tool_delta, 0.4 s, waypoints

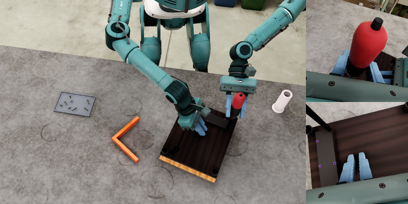R 184 1004 523, 50 83 -23, -42 -1 -91, 11. L 274 882 519, -10 50 -86, -99 1 13, 34. Base. Camera 1830, 0 84 54, 100 0 0

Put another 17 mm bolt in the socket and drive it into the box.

R496500506500500500501 L496500505499500499475 B500500500
